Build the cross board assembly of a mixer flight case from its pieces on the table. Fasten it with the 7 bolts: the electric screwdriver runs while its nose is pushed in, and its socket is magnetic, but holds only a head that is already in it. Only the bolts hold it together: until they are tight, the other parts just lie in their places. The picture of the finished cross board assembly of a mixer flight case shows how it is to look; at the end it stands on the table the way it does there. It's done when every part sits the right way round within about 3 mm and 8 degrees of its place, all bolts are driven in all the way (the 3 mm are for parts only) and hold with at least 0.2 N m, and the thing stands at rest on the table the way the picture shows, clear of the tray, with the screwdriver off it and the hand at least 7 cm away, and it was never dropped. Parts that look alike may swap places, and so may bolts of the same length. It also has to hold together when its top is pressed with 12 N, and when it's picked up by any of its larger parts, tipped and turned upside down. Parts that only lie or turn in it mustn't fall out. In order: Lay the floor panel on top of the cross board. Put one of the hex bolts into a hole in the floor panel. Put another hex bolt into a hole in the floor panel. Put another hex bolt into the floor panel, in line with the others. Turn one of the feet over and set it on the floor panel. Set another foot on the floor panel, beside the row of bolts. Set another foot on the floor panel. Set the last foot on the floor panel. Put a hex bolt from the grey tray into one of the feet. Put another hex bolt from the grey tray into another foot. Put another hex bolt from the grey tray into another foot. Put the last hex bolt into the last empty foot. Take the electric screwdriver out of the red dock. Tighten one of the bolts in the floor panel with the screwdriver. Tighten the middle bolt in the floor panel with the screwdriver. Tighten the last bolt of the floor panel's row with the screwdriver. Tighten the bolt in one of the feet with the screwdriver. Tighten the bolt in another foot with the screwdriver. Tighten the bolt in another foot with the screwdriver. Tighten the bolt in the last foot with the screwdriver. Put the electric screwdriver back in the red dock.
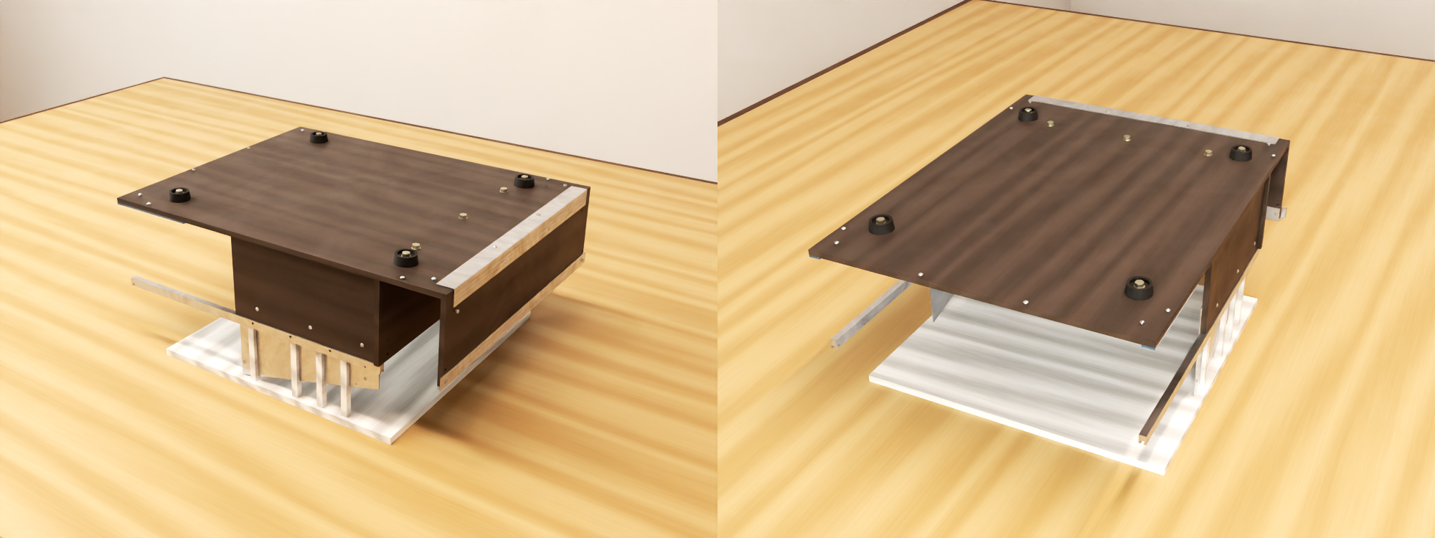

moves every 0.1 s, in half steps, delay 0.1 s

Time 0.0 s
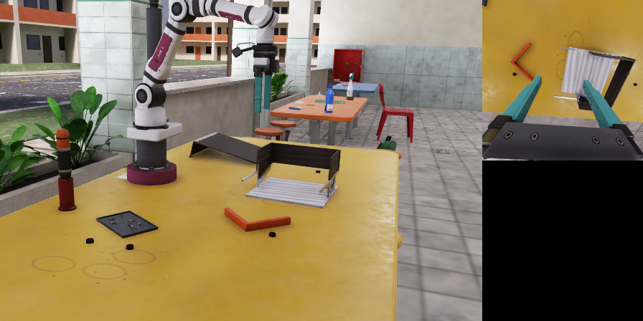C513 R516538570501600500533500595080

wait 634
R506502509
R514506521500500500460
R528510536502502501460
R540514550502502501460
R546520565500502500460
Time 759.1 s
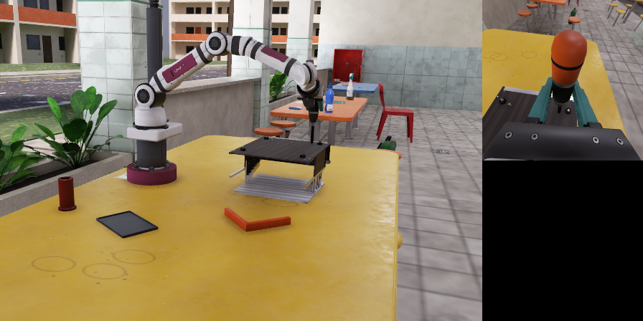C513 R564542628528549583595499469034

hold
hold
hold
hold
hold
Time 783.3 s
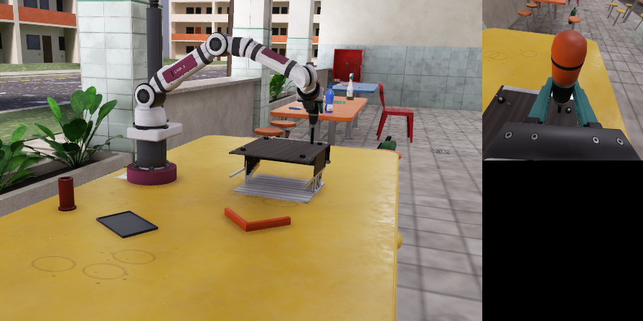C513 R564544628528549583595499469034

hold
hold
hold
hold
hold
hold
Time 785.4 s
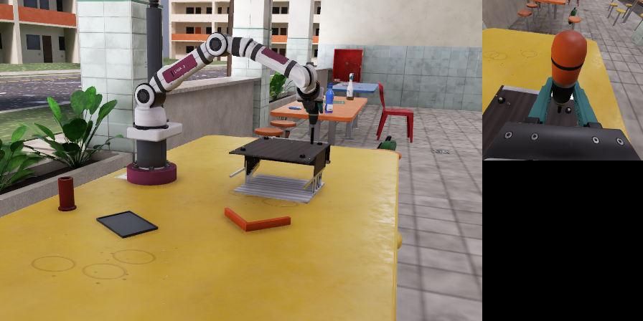C513 R564544628528549583595499469034

hold
hold
hold
hold
hold
hold
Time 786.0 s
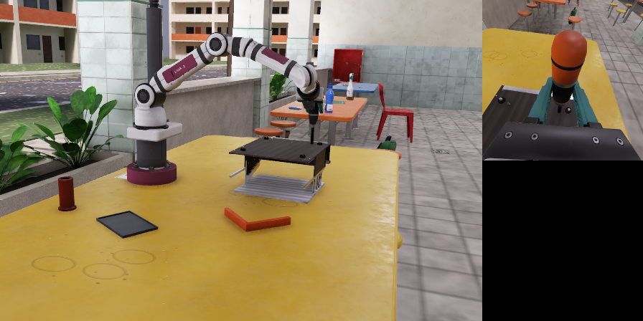C513 R564544628528549583595499469034

hold
hold
hold
hold
hold
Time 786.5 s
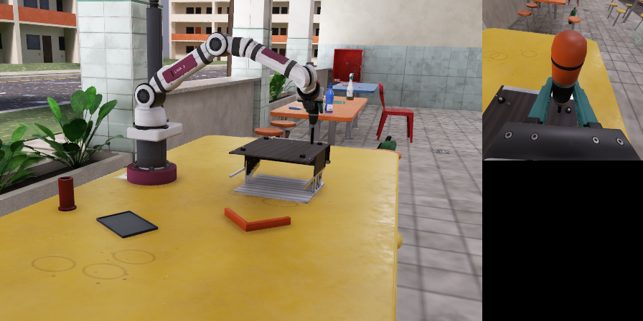C513 R564544628528549583595499469034

hold
hold
hold
hold
hold
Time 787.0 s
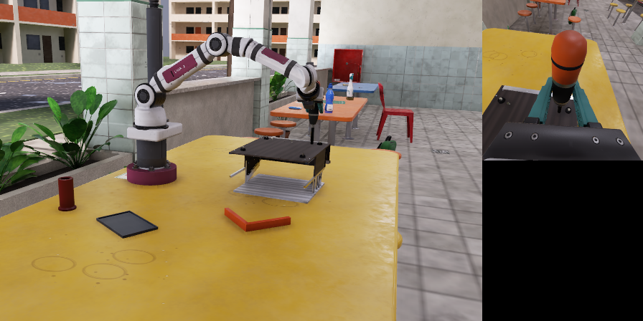C513 R564544628528549583595499469034

hold
hold
hold
hold
hold
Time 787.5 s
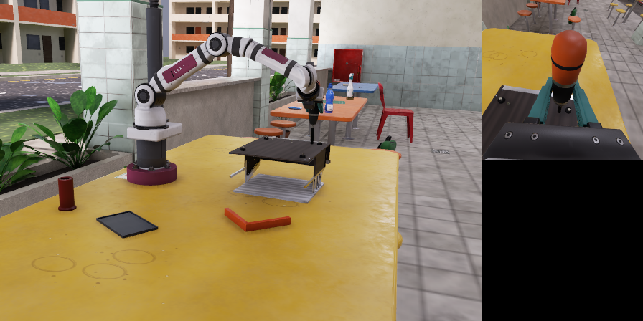C513 R564544628528549583595499469034

hold
hold
hold
hold
hold
hold
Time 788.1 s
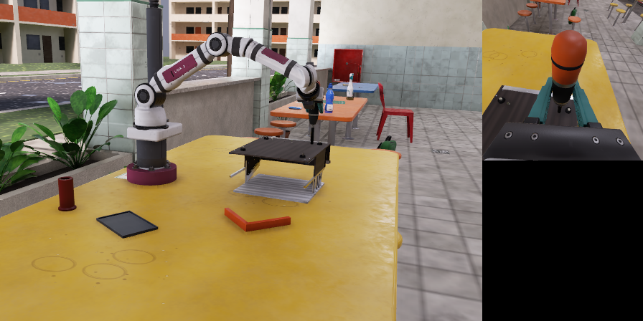C513 R564544628528549583595499469034

hold
hold
hold
hold
hold
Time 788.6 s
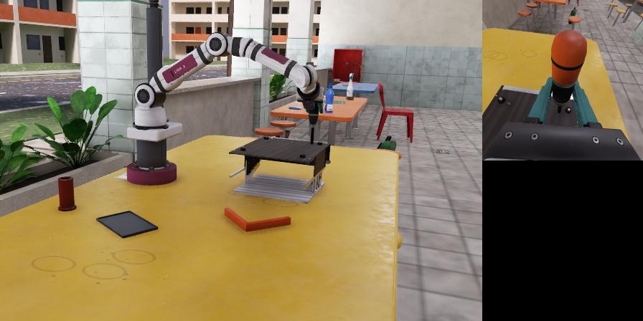C513 R564544628528549583595499469034

hold
hold
hold
hold
hold
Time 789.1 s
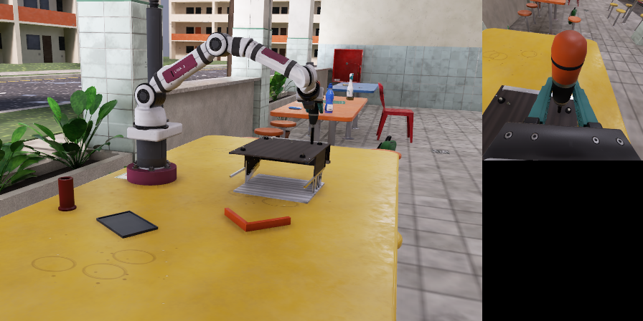C513 R564544628528549583595499469034

hold
hold
hold
hold
hold
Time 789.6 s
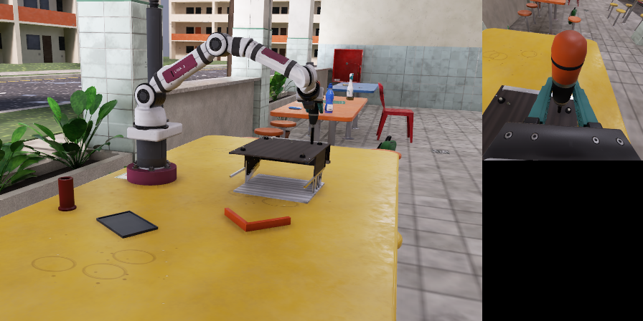C513 R564544628528549583595499469034

hold
hold
hold
hold
hold
hold
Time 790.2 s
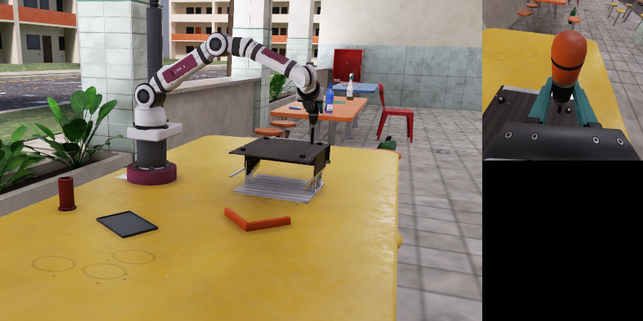C513 R564544628528549583595499469034

hold
hold
hold
hold
R501498498
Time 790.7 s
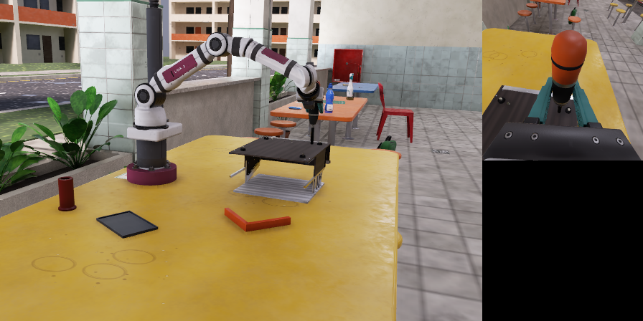C513 R564544628528549583595499469034

R501494498
R501494498
R501494498
R501492498
R498490499
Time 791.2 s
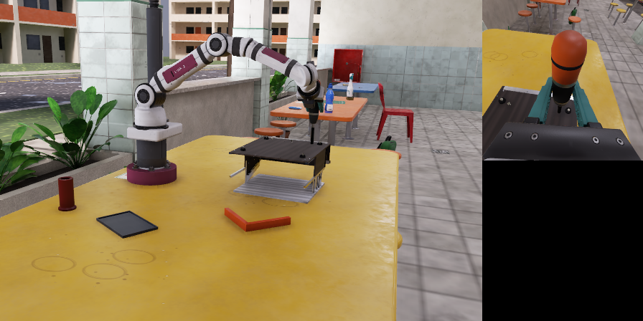C513 R564543628527549583595500469034

R498490499
R498492499
R498490499
R498486499
R500482500
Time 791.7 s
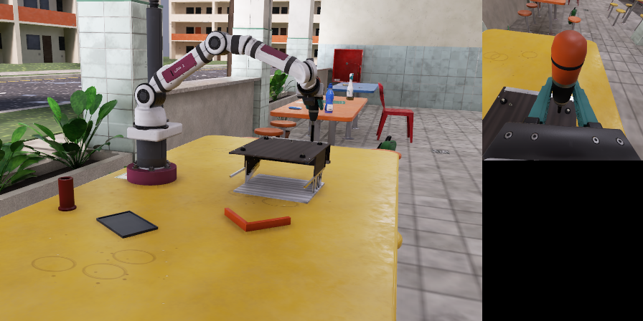C513 R564540628528549583595499469034

R502478501
R494484505
R483492509
R468498516
R453498522499500502500
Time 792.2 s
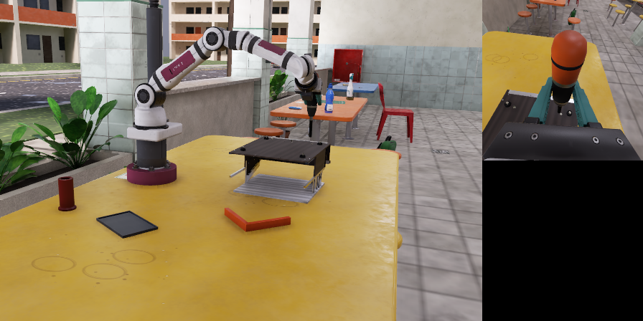C513 R561537629528549583595499468034

R446500524
R446502522
R458500516500498503500
R472498511
R485500506
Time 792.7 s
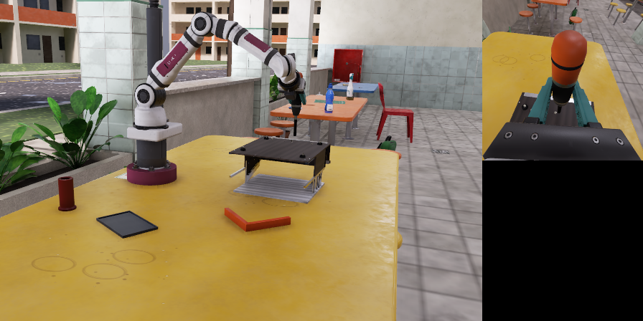C513 R549538635528550582595500468034

R496502502499500502500
hold
R498500499
hold
hold
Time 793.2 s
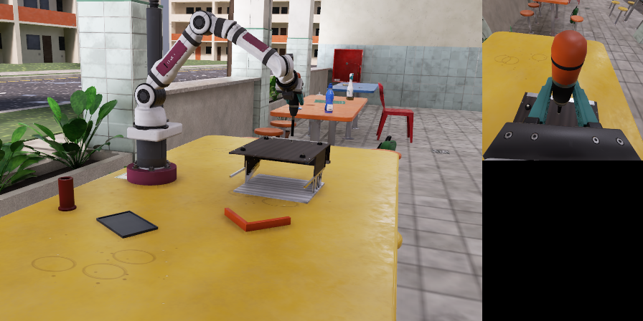C513 R548538635528550582595500468034

hold
hold
hold
R500498500
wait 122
R500500500
R502506501500502500500
R500510503500504500500
R499510502
R498508499
